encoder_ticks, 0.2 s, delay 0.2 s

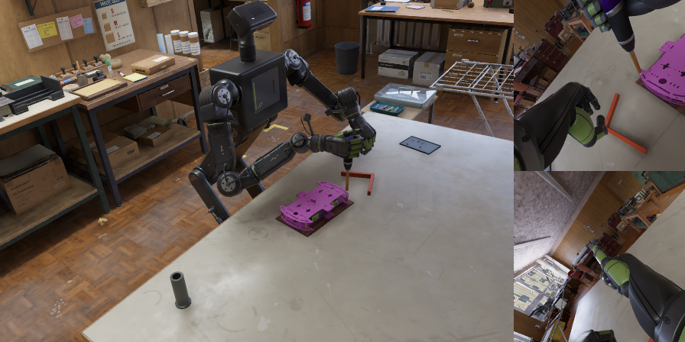R joints 23 22 -39 117 -15 -37 133, 536 -10 1028, 50 87 3, 87 -50 3, 0, tips 66 95 80, 22 47 77, 5 45 77, -12 43 76, -29 45 76. L joints 38 24 -38 117 30 -95 30, 472 90 894, 0 0 -100, -94 35 0, 4, tips 18 -33 106, 18 -61 107, 7 -43 74, -10 -40 66, -22 -40 59. Torso joints 391. Base. Camera 1193 -1265 1759, -59 62 -52, 76 64 -9
2314,2299,1606,3384,1874,1622,3564,0,66,95,80,22,47,77,5,45,77,-12,43,76,-29,45,76,2483,2326,1617,3384,2390,971,2388,4,18,-33,106,18,-61,107,7,-43,74,-10,-40,66,-22,-40,59,391,0,0,2048

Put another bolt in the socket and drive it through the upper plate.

2319,2302,1606,3387,1880,1617,3561,0,65,96,79,23,47,74,5,45,73,-12,43,73,-29,45,74,2483,2326,1617,3385,2389,971,2388,4,18,-33,106,18,-61,107,7,-43,75,-10,-40,66,-22,-40,59,391,0,0,2048
